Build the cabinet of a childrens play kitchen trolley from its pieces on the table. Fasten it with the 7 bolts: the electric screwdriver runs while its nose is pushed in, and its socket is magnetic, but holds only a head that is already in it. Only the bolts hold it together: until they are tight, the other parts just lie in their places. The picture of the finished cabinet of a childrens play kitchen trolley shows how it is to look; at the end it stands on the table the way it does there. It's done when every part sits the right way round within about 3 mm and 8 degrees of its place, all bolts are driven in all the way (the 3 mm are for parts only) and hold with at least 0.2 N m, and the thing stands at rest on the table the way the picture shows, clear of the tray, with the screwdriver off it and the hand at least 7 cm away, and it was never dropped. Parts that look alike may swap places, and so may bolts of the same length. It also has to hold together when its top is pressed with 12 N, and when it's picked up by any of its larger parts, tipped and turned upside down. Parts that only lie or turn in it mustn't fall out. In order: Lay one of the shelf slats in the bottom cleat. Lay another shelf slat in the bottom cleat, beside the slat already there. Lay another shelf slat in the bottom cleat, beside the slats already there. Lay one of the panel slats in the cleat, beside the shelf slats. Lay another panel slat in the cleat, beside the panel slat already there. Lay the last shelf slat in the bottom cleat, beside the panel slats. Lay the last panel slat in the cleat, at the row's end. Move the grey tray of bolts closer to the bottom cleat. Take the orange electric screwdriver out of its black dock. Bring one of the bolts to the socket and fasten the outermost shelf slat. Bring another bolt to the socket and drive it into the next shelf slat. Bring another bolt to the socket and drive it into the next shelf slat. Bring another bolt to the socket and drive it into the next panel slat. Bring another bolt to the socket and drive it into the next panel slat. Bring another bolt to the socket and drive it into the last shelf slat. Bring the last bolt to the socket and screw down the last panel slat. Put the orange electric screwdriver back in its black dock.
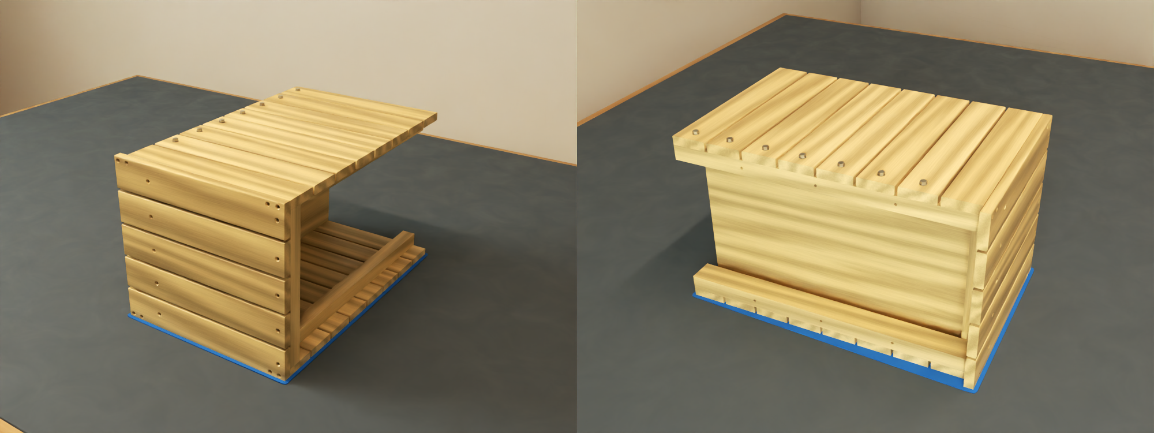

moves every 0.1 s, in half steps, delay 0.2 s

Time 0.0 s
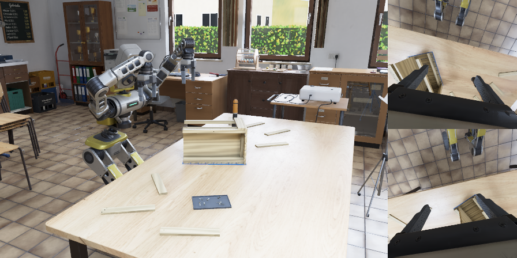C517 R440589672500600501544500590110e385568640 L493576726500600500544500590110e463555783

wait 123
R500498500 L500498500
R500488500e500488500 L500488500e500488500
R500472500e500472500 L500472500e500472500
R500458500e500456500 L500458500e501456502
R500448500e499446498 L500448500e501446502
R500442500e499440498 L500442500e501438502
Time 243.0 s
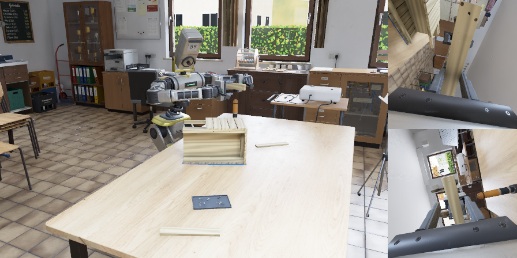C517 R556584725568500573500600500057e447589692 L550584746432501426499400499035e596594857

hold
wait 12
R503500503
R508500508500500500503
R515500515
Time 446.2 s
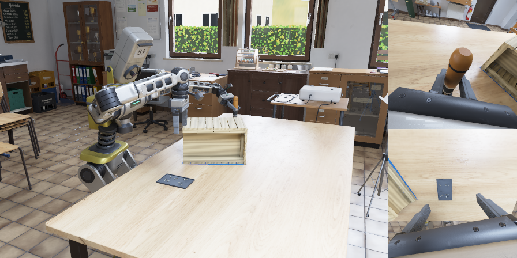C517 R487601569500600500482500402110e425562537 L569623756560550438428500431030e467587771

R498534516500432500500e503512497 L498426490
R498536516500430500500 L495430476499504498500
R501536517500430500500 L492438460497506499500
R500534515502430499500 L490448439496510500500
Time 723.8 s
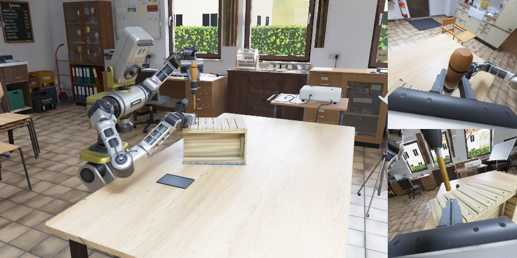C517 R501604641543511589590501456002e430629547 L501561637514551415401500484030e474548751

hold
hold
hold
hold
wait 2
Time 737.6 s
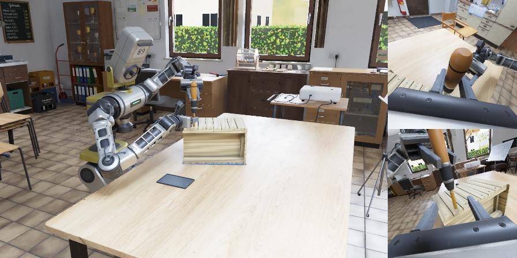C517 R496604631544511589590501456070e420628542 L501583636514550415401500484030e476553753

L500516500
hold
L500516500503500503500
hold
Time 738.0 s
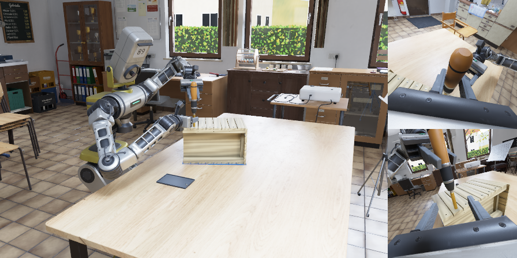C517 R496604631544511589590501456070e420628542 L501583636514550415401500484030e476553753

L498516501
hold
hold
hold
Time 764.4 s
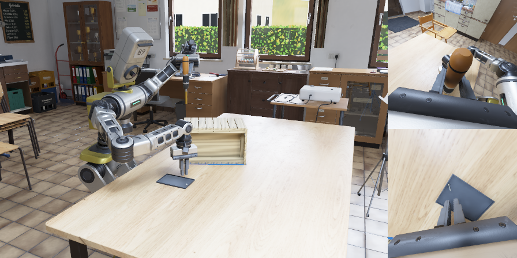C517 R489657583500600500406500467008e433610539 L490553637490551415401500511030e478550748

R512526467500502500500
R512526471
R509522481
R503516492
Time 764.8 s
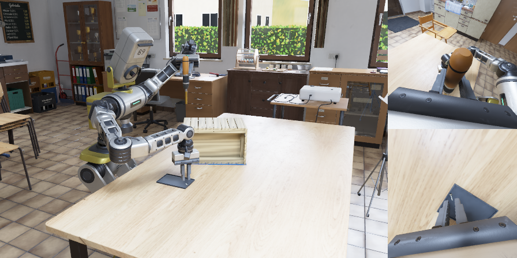C517 R491661577500600500405500468013e431610538 L490553636490551415401500511030e478550748

R501510497
R500508500
hold
hold
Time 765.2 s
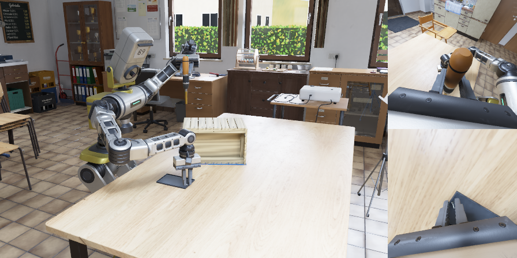C517 R493665575500600500405500468013e431611538 L490553637490551415401500511030e478550748

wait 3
R500502500500502500487
hold
R500502500500500500500
R500502500
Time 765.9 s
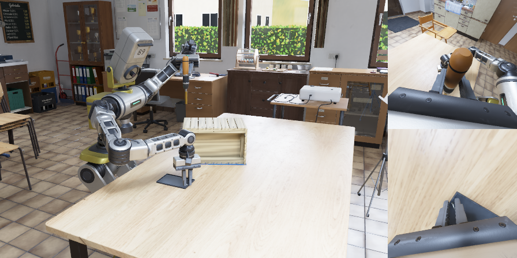C517 R493665575500600500405500468012e430612538 L490553637490551415401500511030e478550748

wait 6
R498500501
R496498502
R493498503
R492498506
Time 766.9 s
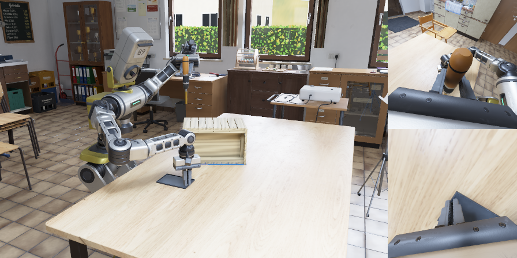C517 R492665575500600500405500468006e430612538 L490553637490551415401500511030e478550748

R493502503
R496502502500500500514
R498502501
R498502501500500500496
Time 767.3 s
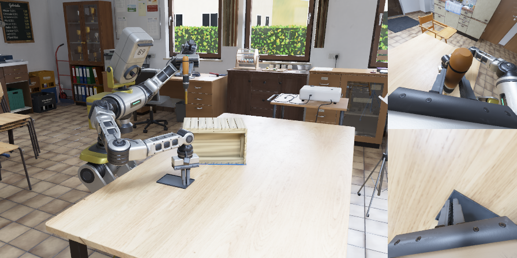C517 R491665575500600500405500468006e430612537 L490553637490551415401500511030e478550748

hold
hold
hold
hold
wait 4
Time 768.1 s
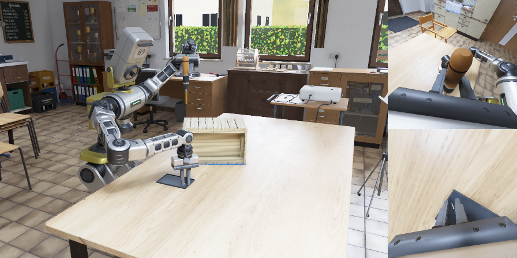C517 R491666576500600500405500468014e429612537 L490553637490551415401500511030e478550748

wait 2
R500500500
R500496500
R499490503500500500503
R496478512
R494472522500500500493
R489470531
R487474536
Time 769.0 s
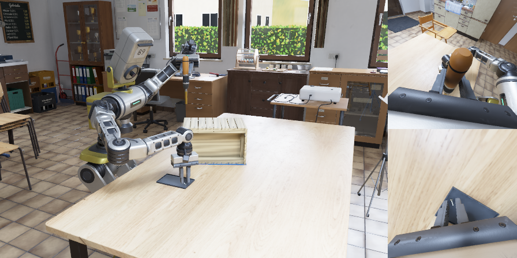C517 R490662577500600500405500468016e430611537 L490553636490551415401500511030e478550748

R489482531
R494490522
R497494510
hold
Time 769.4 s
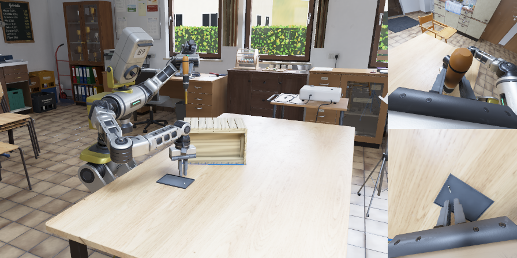C517 R488658584500600500405500468009e432610538 L490553637490551415401500511030e478550748

hold
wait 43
R501504497
R501508493
R505516487500498500500
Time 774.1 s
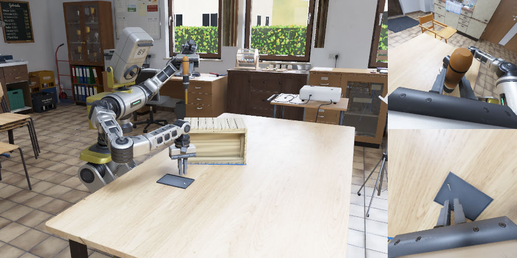C517 R487657585500600500405500468009e433610538 L490553637490551415401500511030e478550748

R507524480500496500500
R508530477500496500500
R507530480500496500500
R505524487
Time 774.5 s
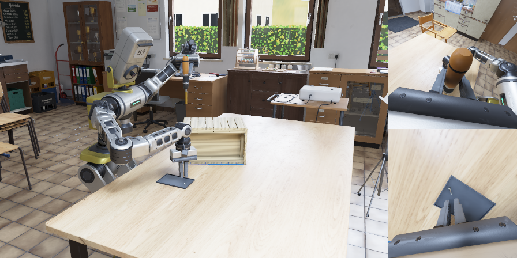C517 R489660582500600500406500467009e432611538 L490553637490551415401500511030e478550748

R502518495500498500500
R500512500
R501506502
hold
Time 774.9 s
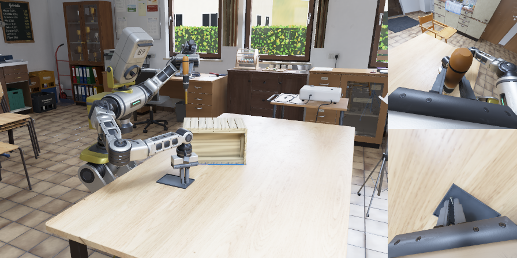C517 R490666579500600500406500465009e430612538 L490553637490551415401500511030e478550748

R500502500
hold
hold
hold
R500502500500500500491
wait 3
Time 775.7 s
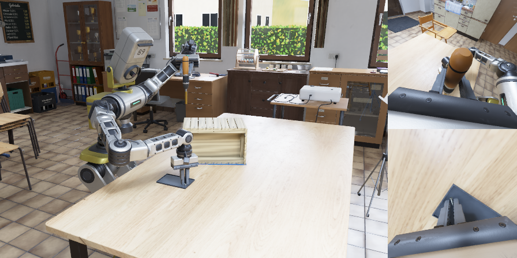C517 R490666579500600500406500465001e430613538 L490553637490551415401500511030e478550748

hold
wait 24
R498500501
R498494501
R500484504502496499500
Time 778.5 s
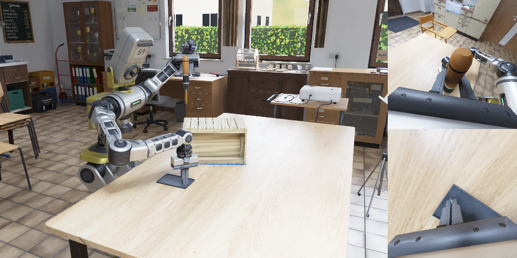C517 R490666579500600500406500465002e430613538 L490553637490551415401500511030e478550748

R500468511507488497500
R500456522515474494500
R501450534523454488500
R502446547531440481500
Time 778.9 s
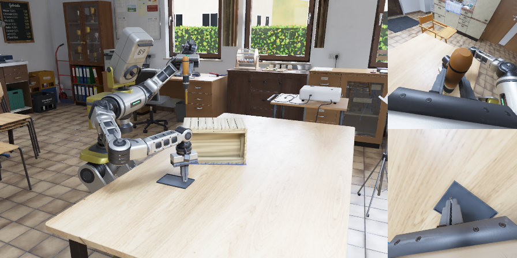C517 R490662581501600503409503459002e430612538 L490553637490551414401500511030e478550748

R499442556536430472500
R497440562536426466500
R498438564535426460500
R499436561535428453500
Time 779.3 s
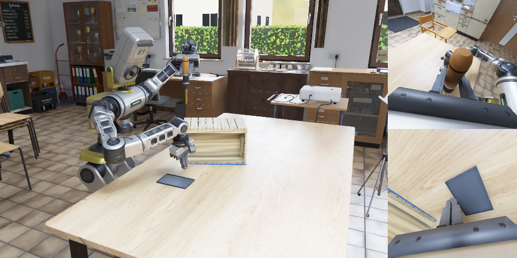C517 R490650591510595529439529426002e426610535 L490553637490551415401500511030e478550748

R500434558533430448500
R499436555530436442500
R499436555530440436500
R497436555528444432500
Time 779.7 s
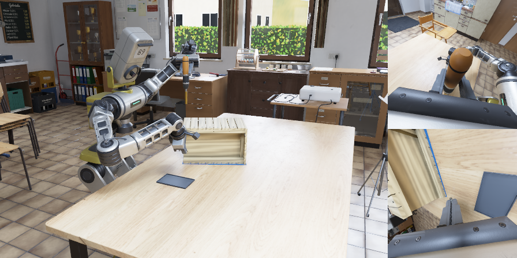C517 R490636605519579559499560420002e422611534 L490553637490551415401500511030e478550748

R497436555526450427500
R497434555524456423500
R498430553523462419500
R497430551523468419500
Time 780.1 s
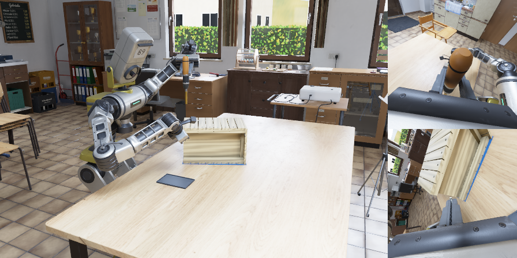C517 R489622616526552581559558444002e418616534 L490553637490551415401500511030e478550748

R497434551522474422500
R500446552519482431500e515544531
R504464552514490449500
R506482552508494466500
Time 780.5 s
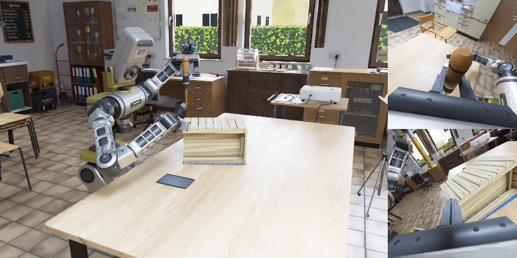C517 R489607628528522594593519468002e419625539 L490553636490551415401500511030e478550748

R509496548504496483500
R510504539
R508504525
R503504514
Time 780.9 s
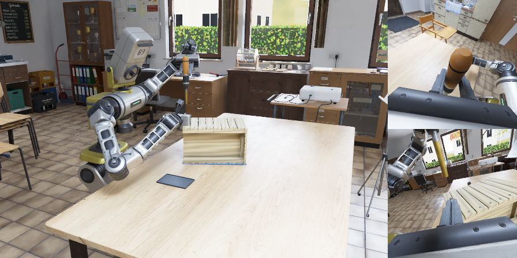C517 R490603638527510596596500473002e425631546 L490553637490551415401500511030e478550748

R502502506
hold
R500500500
hold
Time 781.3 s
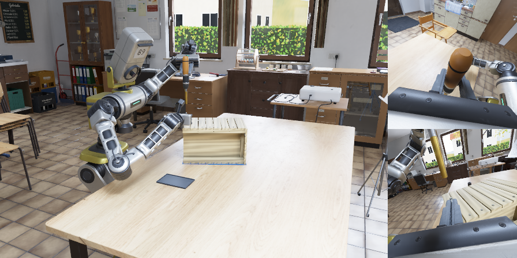C517 R491604641527510596596500472002e427632547 L490553637490551415401500511030e478550748

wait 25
L500502500
L500512500
L500524500
L500534500
L500538500
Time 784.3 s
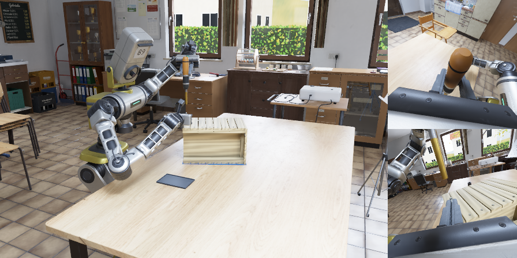C517 R491604641527511596596501472002e427632547 L490554636490551415401500511030e478551749

L500530500
L498518501
L498508501
hold
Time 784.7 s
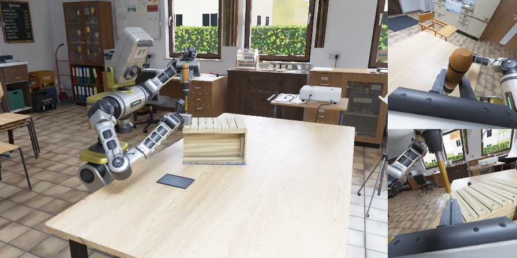C517 R491604641527511596596501472002e427632547 L490562636490551414401500511030e479554750

hold
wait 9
L502502499
L502504499
L499506498
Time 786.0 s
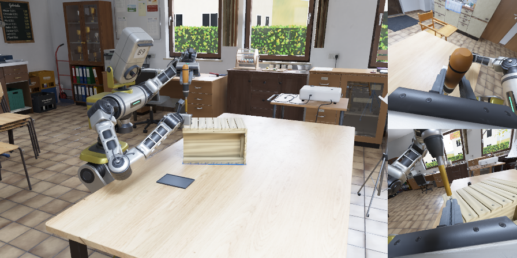C517 R491604641527511596596501472002e427632547 L490563636490551415401500511030e479554751

L499508498
L500508500
L500508500
L500508500
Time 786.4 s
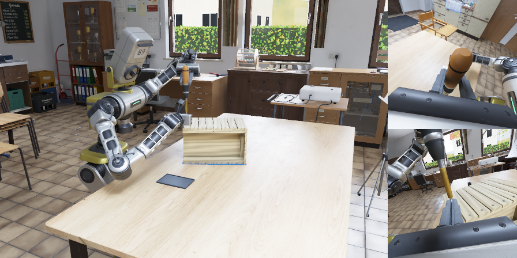C517 R491604641527511596596501472002e427632547 L490564636490551414401500511030e479554751

L499508498
R500494500 L499508498
L499510498
L498510501
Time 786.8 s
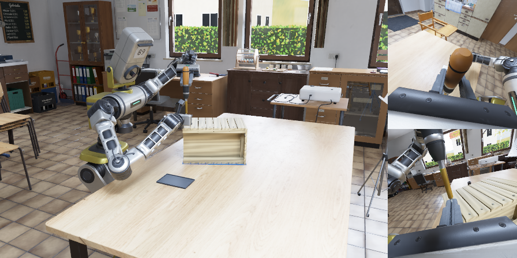C517 R491605641527511596596501472002e427632547 L491565636490551414401500511030e479555751

L498512501
L498512501
L500510500
L500510500
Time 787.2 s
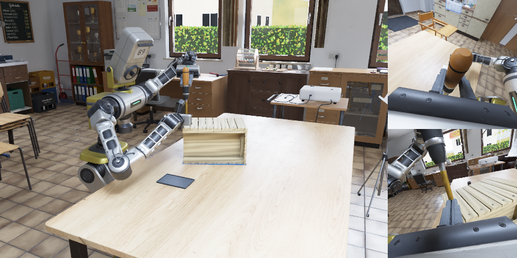C517 R491604641527512595596501472002e427631547 L490566636491550414401500511030e479555751

hold
L500504500
L499500498
L499496498
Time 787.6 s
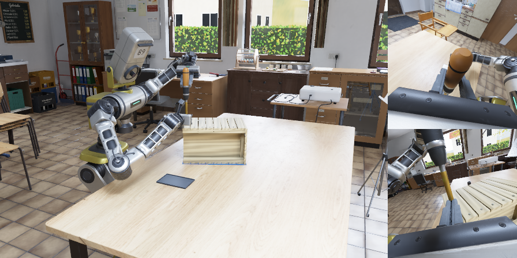C517 R491604641528511595596501472002e427631547 L490566636491550414401500511030e479556751

hold
hold
hold
hold
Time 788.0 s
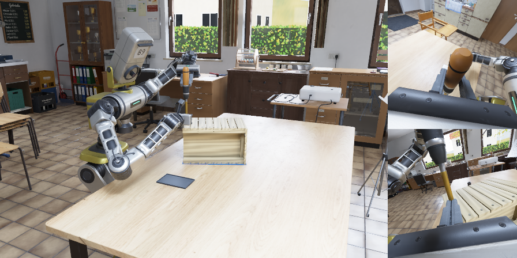C517 R491604641528511596596500472001e427632547 L490565636490551414401500511030e479555751

hold
hold
L500500500
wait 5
R500500500500500500514
R500500500500500500506
R498500501500500500505
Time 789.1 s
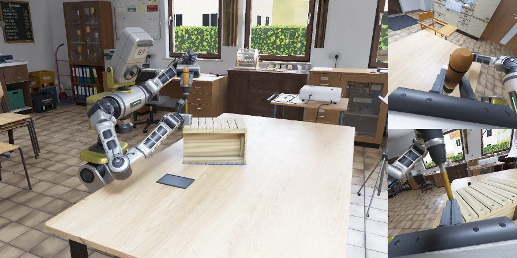C517 R491604641527511596596501472001e427632547 L490565636490551414401500511030e479555751

R497500499
R498502494500500500524 L500494500
R495502483
R492502471500500500521
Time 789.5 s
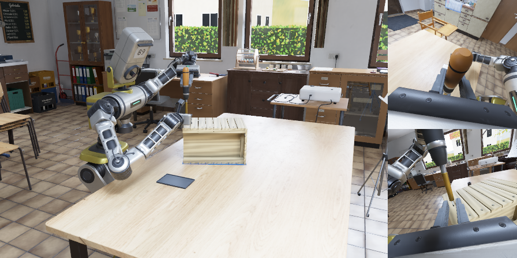C517 R491604641528511596596500472032e427631547 L490566636490551415401500511030e479555751

R489502463 L498504501
R488500460500500500507 L498514501
R490500465 L500526500
R492500475 L501536502e499506507
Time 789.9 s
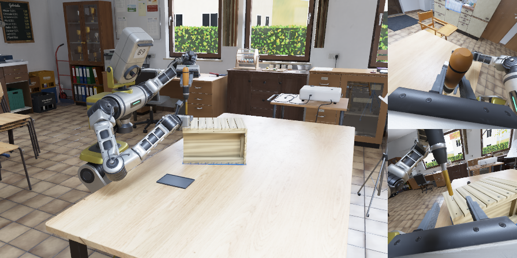C517 R489604634528511595596500472070e423631545 L490566636490551415401500511030e479555751

R497500486 L499538503
L499534503
L501526502
L501514502
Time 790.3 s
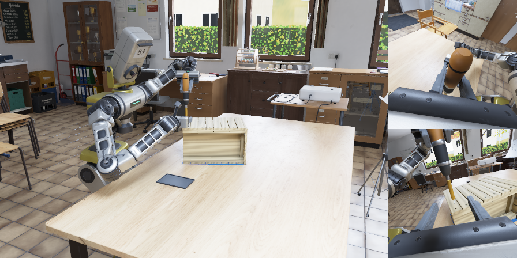C517 R488604630528511596596500472070e418631543 L490574636490551414401500511030e479557752

R498500501 L500506500
L500502500
hold
hold
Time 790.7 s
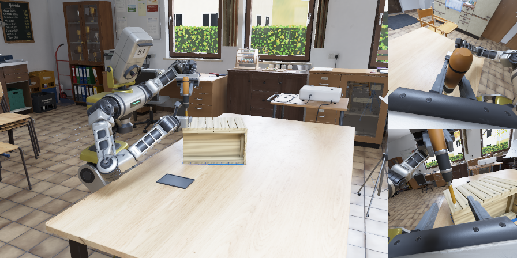C517 R488604630528511596596500472070e418631543 L490577636490551414401500511030e480558753

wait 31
L499502503
L499506503
L501508502
L500508500
L500508500
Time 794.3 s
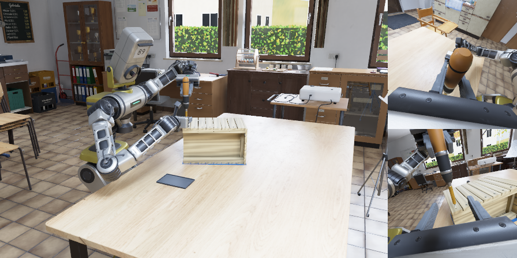C517 R488604630528511596596500472070e418631543 L490578636490551414401500511030e480559753

L498506501
hold
L500500500
hold
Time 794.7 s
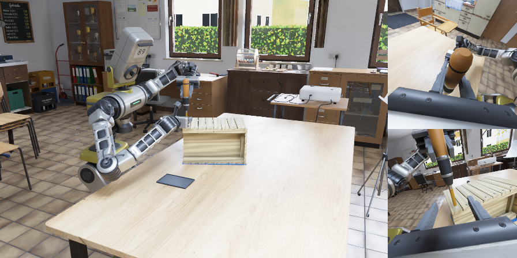C517 R488604630528511596596500472070e418631543 L490580636490551415401500511030e480559753

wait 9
L500500500
L500502500
L500506500
L501508502
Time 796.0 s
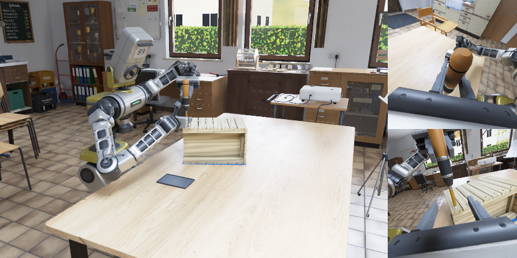C517 R488604630528511596596500472070e418631543 L490580636490551414401500511030e480560753

L499508503
L499508503
L498512501503500501500
L500514500
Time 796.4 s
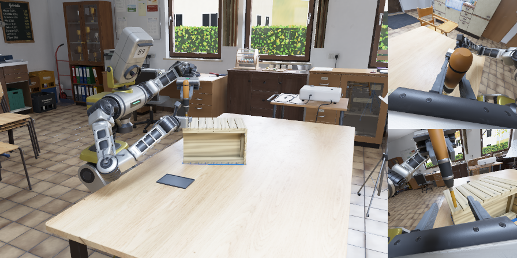C517 R488604630528511596596500472070e418630543 L490581636491550414401500511030e480560754

L498514501
L498514501
hold
L500512500504502500500
